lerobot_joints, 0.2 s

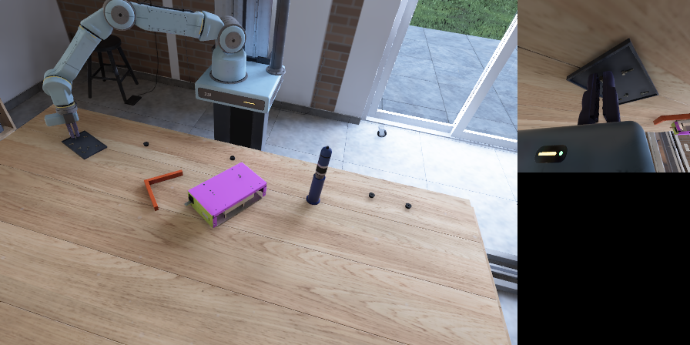R joints 55 71 13 66 -14 51 -107, 517 -459 24, 16 14 -98, -69 73 -1, 6. Torso joints 566. Base. Camera 1325 427 825, -71 -14 -69, -26 96 7
{"j1.pos": 55.2, "j2.pos": 70.8, "j3.pos": 13.4, "j4.pos": 66.2, "j5.pos": -14.2, "j6.pos": 51.2, "j7.pos": -107.1, "grip.pos": 8, "t1.pos": 565.5, "forward.pos": 0.0, "left.pos": 0.0, "turn_left.pos": 0.0}

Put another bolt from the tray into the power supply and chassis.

{"j1.pos": 54.4, "j2.pos": 68.4, "j3.pos": 12.6, "j4.pos": 68.6, "j5.pos": -13.5, "j6.pos": 50.6, "j7.pos": -104.4, "grip.pos": 0, "t1.pos": 565.6, "forward.pos": 0.0, "left.pos": 0.0, "turn_left.pos": 0.0}
